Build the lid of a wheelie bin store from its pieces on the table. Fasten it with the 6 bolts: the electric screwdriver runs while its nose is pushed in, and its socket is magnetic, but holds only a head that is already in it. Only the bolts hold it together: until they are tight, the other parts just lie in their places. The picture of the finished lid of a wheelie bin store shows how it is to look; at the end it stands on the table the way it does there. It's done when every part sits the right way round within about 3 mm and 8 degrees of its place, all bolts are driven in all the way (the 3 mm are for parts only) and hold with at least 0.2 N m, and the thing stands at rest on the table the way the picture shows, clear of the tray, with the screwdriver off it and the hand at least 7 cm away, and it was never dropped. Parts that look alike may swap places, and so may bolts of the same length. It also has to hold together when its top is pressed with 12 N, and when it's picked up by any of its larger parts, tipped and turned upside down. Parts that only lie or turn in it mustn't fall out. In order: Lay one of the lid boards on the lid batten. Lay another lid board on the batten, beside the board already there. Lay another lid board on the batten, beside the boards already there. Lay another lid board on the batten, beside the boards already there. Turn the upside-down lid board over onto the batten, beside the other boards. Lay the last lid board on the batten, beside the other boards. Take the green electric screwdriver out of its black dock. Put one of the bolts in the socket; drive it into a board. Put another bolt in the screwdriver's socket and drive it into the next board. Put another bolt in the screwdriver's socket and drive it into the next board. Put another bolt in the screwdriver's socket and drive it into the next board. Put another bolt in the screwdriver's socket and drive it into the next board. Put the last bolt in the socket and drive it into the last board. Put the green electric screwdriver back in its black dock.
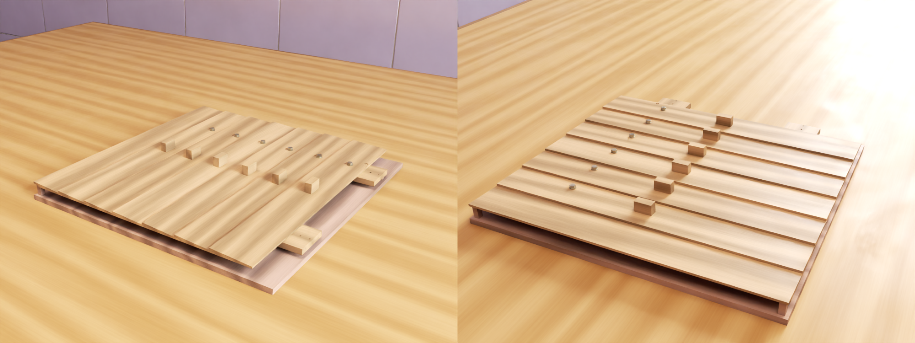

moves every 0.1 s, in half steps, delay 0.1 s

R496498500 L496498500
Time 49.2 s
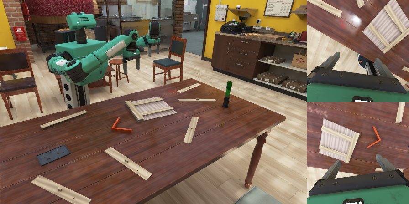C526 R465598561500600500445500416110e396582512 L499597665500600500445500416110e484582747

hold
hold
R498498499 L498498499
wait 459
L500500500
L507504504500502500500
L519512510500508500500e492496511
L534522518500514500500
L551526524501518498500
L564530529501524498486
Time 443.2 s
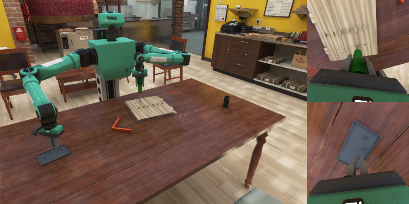C526 R369675469500600500402500518012e314601542 L473644612500600500400500492037e557599651

R497510505500498500500 L501508503
R497520505 L501508503
R497526505 L501512503
R501526503 L501512503
R499520502 L501510503
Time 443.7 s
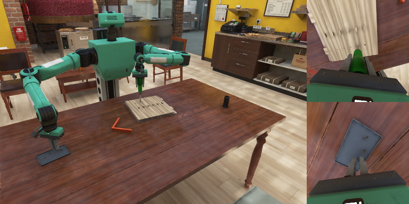C526 R368680469500600500401500517012e314603542 L473645612500600500400500492037e557600651

R501514503 L501508503
R501508503 L501510503
R501504503
L501510503
hold
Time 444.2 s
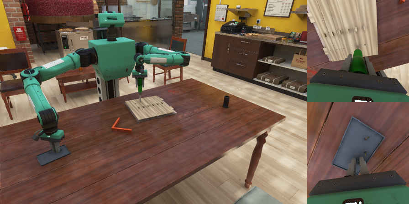C526 R368683469500600500401500517012e314604542 L473645612500600500400500492037e557600651

R501502503500500500488
hold
hold
R502502501
hold
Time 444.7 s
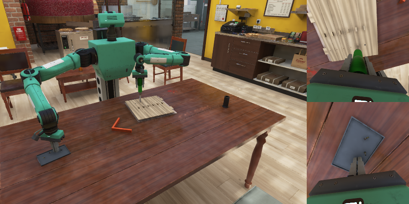C526 R368683469500600500402500517002e314604542 L473646612500600500400500492037e557601651

L499510502
hold
hold
hold
L501510503
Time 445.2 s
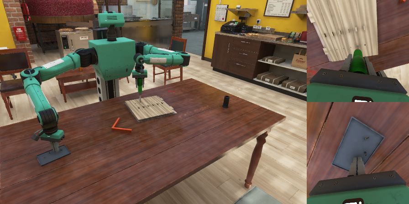C526 R368683469500600500402500517002e314604542 L473646612500600500400500492037e557601651

hold
hold
L501510503
hold
hold
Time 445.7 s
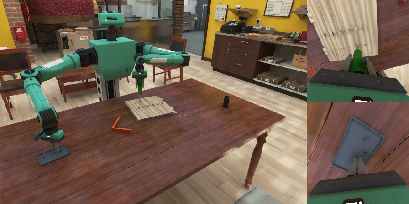C526 R368683469500600500401500517002e314604542 L473646612500600500400500492037e557601651

L501510503
hold
hold
hold
hold
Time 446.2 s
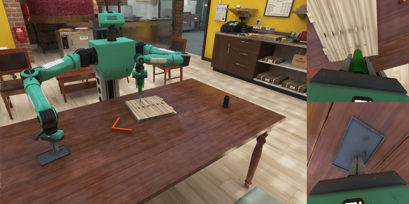C526 R368683469500600500401500517002e314604542 L473646612500600500400500492037e557601651

hold
L501510503
hold
hold
hold
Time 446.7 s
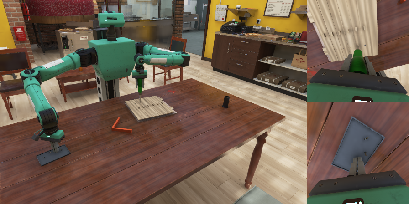C526 R368683469500600500401500517002e314604542 L473646612500600500400500492037e557601651

hold
hold
hold
hold
hold
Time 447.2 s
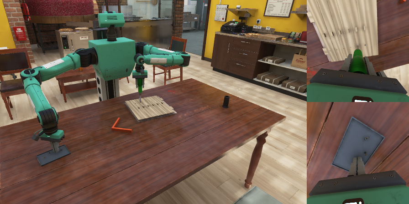C526 R368683469500600500401500517002e314604542 L473646612500600500400500492037e557601651

hold
hold
hold
hold
hold
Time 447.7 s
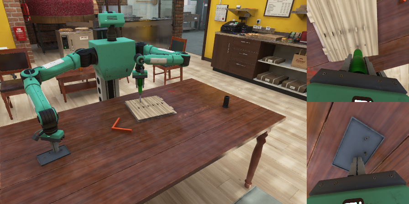C526 R368683469500600500401500517002e314604542 L473646612500600500400500492037e557601651

hold
hold
hold
hold
hold
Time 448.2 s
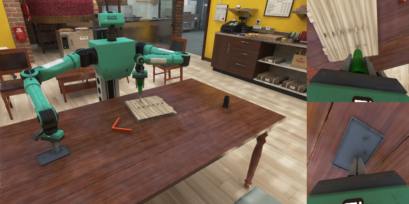C526 R368683469500600500401500517002e314604542 L473646612500600500400500492037e557601651

hold
hold
hold
hold
hold
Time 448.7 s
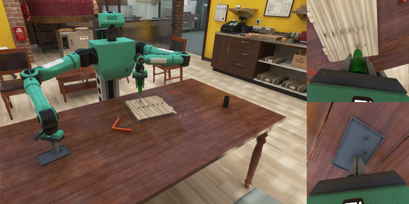C526 R368683469500600500401500517002e314604542 L473646612500600500400500492037e557601651

hold
hold
hold
hold
hold
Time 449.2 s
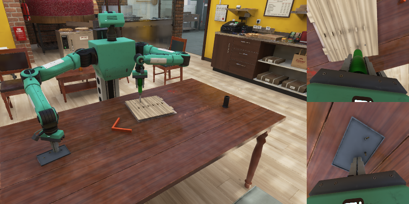C526 R368683469500600500401500517002e314604542 L473646612500600500400500492037e557601651

hold
hold
hold
hold
hold
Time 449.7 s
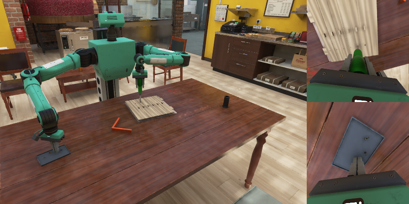C526 R368683469500600500401500517002e314604542 L473646612500600500400500492037e557601651

hold
hold
hold
hold
hold
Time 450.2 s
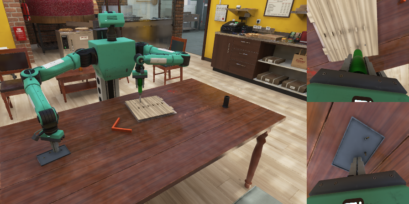C526 R368683469500600500401500517002e314604542 L473646612500600500400500492037e557601651

hold
hold
hold
hold
hold
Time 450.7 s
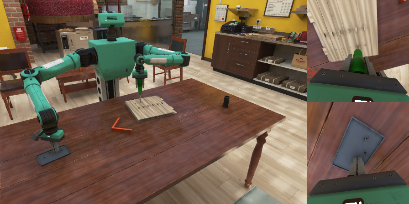C526 R368683469500600500401500517002e314604542 L473646612500600500400500492037e557601651

hold
hold
hold
R501500503 L501506503
R503494504 L501500503
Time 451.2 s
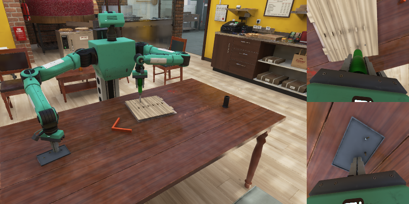C526 R368683469500600500401500517002e314604542 L473646612500600500400500492037e557601651

R505486507 L501494503
R508476511 L501496503500496500500
R513468518501500498500 L501496503500492500500
R525468529505502496500 L501490503
R536472544508508493500 L501480503
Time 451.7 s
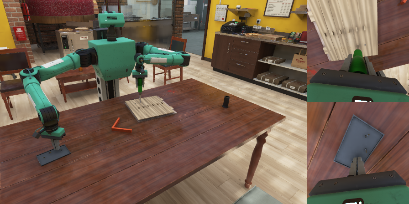C526 R370678472501600501401501517002e312602543 L473645612500600500401500488037e557600651

R547478556514512487500 L500466500
R555484567521516482500 L495460493
R564490576528520476500 L487462482
R569492579534522475500 L480470469497500501500
R571494580537524472500 L473478457494500503500
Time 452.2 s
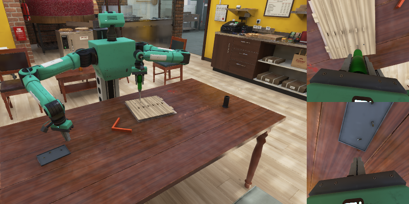C526 R384674488516597517406510532002e310603544 L472637609500600500401500488037e555595647

R569496579540526471500 L468486445491500509500
R564494576541526474500 L461492432488502514500
R562494575542524477500e504512497 L454496424484502518500
R563496574543520478500 L450498415478502520500e478522473
R562496571542520479500e509518496 L448498410476502524500
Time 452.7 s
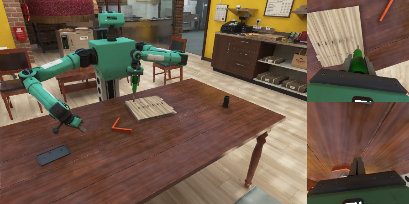C526 R400673508542580543418513556002e310605545 L462635591489599490401488490037e549599638

R559494567539518482500 L449498412474502525500e480530478
R556494566535514485500 L449502417475502525500
R553488557528510485500 L450494419476502524500
R546494554523508490500 L451498425478502520500
R537496542517506493500 L452498427479500518500
